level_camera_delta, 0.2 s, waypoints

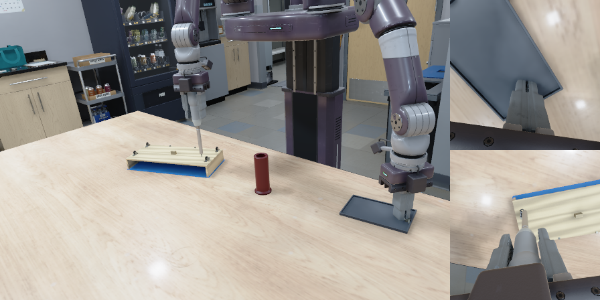R -118 286 980, -1 100 -1, -93 0 38, 36. L 357 472 658, 0 100 1, 99 0 14, 2. Base. Camera 487, -4 39 92, 99 10 0

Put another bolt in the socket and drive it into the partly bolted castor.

R500499500500500500464 L499494499500497500502 B500500500
